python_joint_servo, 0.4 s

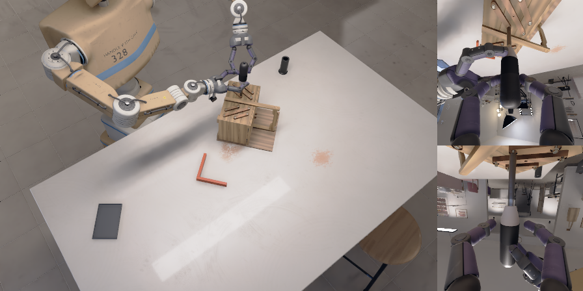R joints 76 5 -97 74 3 -11 -10, 535 166 1039, 49 85 -19, -86 50 1, 50, tips 0 -34 146, 0 33 146. L joints 105 42 -90 93 -58 7 9, 535 174 1079, 42 -49 -77, 75 66 -1, 28, tips 0 22 145, 0 -22 146. Torso joints 510. Base. Camera 996 -780 2135, -28 47 -84, 85 52 0
right.servo_j([1.325, 0.079, -1.696, 1.291, 0.058, -0.190, -0.180])
right.gripper.move(0.050)
right.move_thumb(0.000, -0.034, 0.146)
right.move_index(0.000, 0.033, 0.146)
left.servo_j([1.830, 0.727, -1.568, 1.624, -1.018, 0.125, 0.154])
left.gripper.move(0.028)
left.move_thumb(0.000, 0.022, 0.145)
left.move_index(0.000, -0.022, 0.146)
torso.move(0.510)
base.move(0.000, 0.000, 0.000)

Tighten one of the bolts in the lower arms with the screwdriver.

right.servo_j([1.325, 0.081, -1.696, 1.292, 0.059, -0.190, -0.181])
right.gripper.move(0.042)
right.move_thumb(0.000, -0.030, 0.146)
right.move_index(0.000, 0.029, 0.146)
left.servo_j([1.825, 0.726, -1.571, 1.623, -1.018, 0.124, 0.153])
left.gripper.move(0.013)
left.move_thumb(0.000, -0.005, 0.133)
left.move_index(0.000, 0.019, 0.123)
